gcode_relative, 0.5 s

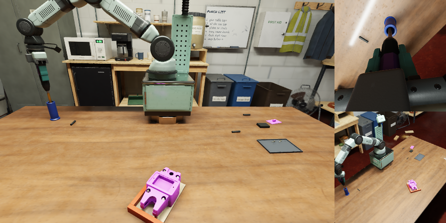R 22 -622 990, 1 0 -100, -71 -70 0, 32. Camera 877 -56 1187, -91 6 -41, 5 100 3

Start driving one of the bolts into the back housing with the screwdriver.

G91 G1 X22.2 Y20.7 Z49.9 A0.0 B0.0 C0.0 S0.2
